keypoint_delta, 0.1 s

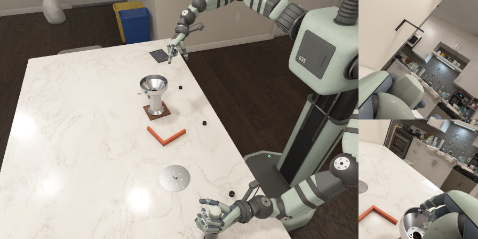R -8 584 975, 13 89 -43, -78 -17 -60, 61, tips 13 -11 103, 13 89 104, 5 37 63, -8 34 55. L 57 669 319, -93 -15 32, 30 17 94, 17, tips 20 -20 104, 17 -43 92, 3 -55 97, -11 -62 100. Base. Camera 1613, 0 70 71, 100 1 0

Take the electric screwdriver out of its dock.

R500500500503501503496499497t501500500i500500500m500500501r500500500 L499500501495497484505503516t507468485i500509464m501521460r502531453 B500500500
